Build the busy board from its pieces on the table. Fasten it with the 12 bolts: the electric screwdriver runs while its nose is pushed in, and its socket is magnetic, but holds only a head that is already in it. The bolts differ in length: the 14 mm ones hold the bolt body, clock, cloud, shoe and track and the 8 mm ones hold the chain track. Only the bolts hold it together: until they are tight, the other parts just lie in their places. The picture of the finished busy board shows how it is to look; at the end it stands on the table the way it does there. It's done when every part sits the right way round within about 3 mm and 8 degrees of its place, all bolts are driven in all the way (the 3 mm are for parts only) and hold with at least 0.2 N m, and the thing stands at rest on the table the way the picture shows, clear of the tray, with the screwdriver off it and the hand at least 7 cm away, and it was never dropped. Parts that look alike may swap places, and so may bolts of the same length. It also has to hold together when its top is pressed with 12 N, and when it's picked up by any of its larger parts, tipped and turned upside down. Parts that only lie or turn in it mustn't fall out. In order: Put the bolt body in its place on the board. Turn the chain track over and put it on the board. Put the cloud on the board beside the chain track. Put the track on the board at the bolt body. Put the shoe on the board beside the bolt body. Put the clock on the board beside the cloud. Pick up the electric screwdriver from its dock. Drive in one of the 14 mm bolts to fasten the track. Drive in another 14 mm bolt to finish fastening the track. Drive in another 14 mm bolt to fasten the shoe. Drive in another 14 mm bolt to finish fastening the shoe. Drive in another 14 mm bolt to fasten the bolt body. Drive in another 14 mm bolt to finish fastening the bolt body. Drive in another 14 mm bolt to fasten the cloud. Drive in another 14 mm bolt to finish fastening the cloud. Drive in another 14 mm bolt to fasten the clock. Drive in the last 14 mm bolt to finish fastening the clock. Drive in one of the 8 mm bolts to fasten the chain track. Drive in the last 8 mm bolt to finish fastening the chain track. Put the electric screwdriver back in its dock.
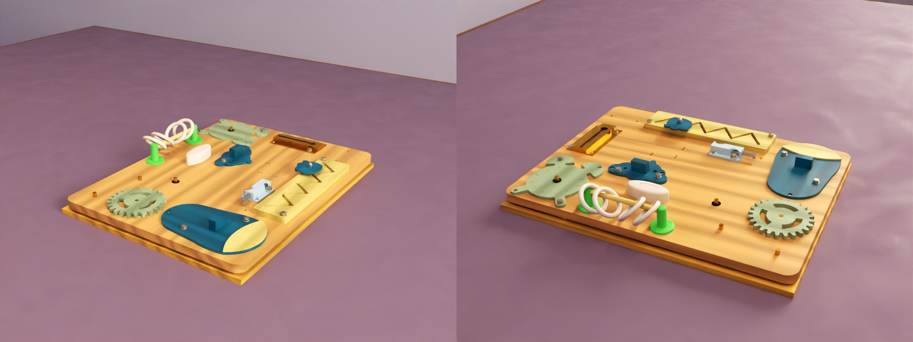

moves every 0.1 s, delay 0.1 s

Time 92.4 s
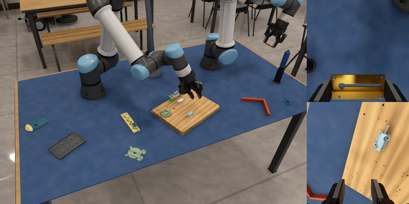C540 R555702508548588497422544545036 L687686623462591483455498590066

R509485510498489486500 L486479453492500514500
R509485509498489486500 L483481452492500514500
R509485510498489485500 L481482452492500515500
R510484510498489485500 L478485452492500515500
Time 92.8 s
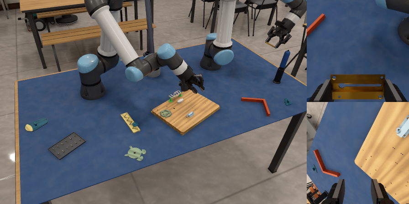C540 R559695512565576503427561530036 L679677603445580475457498590066

R510484510498489485500 L476488454492500514500
R509485510498489485500 L472489456492500514500
R508486510498489485500 L468489458492500515500
R508487511498489485500 L465489460492500515500
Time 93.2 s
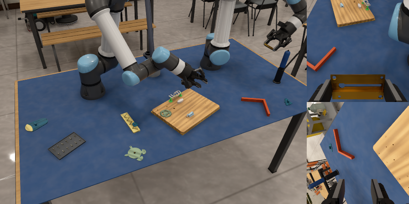C540 R563688517579560512439577516036 L667671584430564469458498591066

R509488511498490485500 L464489462492500514500
R510488512498489484500 L462489463492500514500
R511489512498489484500 L459490464493499514500
R512489511498489485500 L457491467493499514500
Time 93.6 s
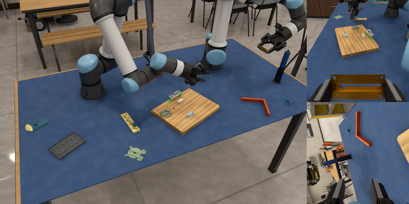C540 R567682522588543522456590503036 L650666567418545464459498591066

R513491511498489485500 L455491470493500514500
R514494511498489486500 L454493473493500515500
R515496511498491488500 L453494474493500514500
R516499509499494492500 L453496475493500514500
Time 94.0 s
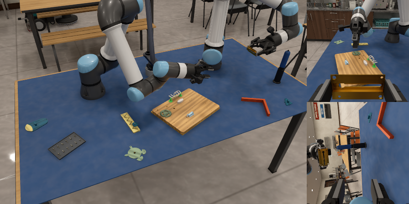C540 R572678527590526535475597493036 L630663555411523461460498591066

R515502506501497495500 L453499475493500514500
R509502502 L454503474493499514500
L456507474493499514500
R500500500500500500500 L459515478493500514500
